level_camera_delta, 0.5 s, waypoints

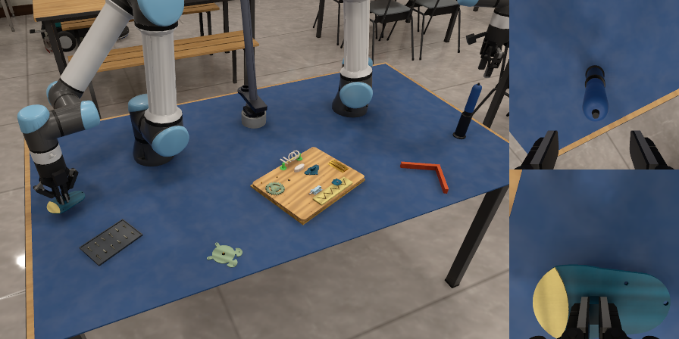R -572 859 933, -1 100 0, 70 1 72, 7. L 807 638 1362, 0 100 0, 12 0 99, 58. Camera 925, 0 63 78, 100 -1 0

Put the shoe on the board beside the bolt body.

R682480450500454499493
